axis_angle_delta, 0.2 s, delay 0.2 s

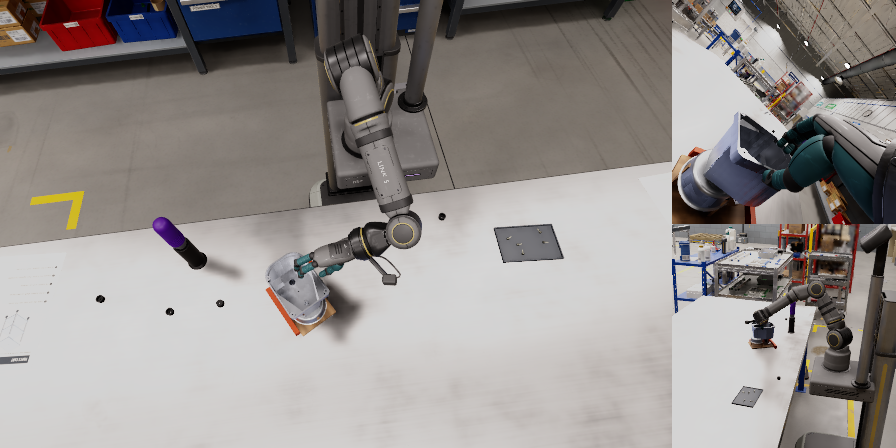R 489 -185 142, 3 -50 -87, 4 -87 50, 36, tips 13 15 104, 18 64 105, 4 64 105. Base. Camera 758 -137 870, -46 2 -89, 12 99 -4

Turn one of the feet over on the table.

position: 0.0 0.1 2.0; gripper: 3.6; thumb: 0.0 0.0 0.0; index: 0.0 0.0 0.0; middle: 0.0 0.0 0.0
base: 0.0 0.0 0.0
